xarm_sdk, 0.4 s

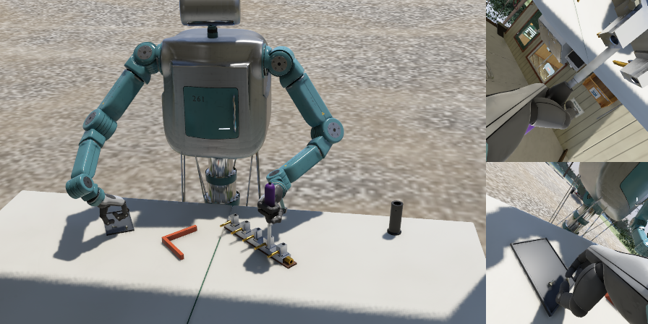R 398 -292 788, -3 3 -100, -73 69 5, 3, tips 17 34 106, 18 60 108, 6 43 74. L 527 294 935, 80 59 -1, -59 80 -11, 0, tips 35 -64 103, 20 -37 68, 6 -37 67. Base. Camera 2022 437 1841, -89 -15 -43, -16 99 -2
right.set_servo_cartesian([398.1, -292.3, 788.1, 177.4, 0.2, -133.4])
right.set_gripper_position(28)
right.move_thumb(17.4, 33.7, 106.4)
right.move_index(18.0, 60.3, 108.2)
right.move_middle(6.4, 43.4, 74.0)
left.set_servo_cartesian([527.4, 294.2, 934.7, -94.0, 83.6, -57.5])
left.set_gripper_position(0)
left.move_thumb(35.2, -63.6, 103.1)
left.move_index(19.7, -37.0, 68.3)
left.move_middle(5.7, -37.1, 66.8)
base.move(0.0, 0.0, 0.0)

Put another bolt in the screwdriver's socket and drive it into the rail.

right.set_servo_cartesian([397.5, -291.3, 764.3, 177.5, 0.1, -133.3])
right.set_gripper_position(40)
right.move_thumb(17.4, 33.3, 106.5)
right.move_index(18.2, 61.4, 108.1)
right.move_middle(6.3, 43.3, 74.1)
left.set_servo_cartesian([526.7, 294.8, 943.7, -94.0, 83.6, -57.5])
left.move_thumb(34.4, -65.6, 102.0)
left.move_index(21.3, -45.3, 57.8)
left.move_middle(6.4, -46.3, 56.0)
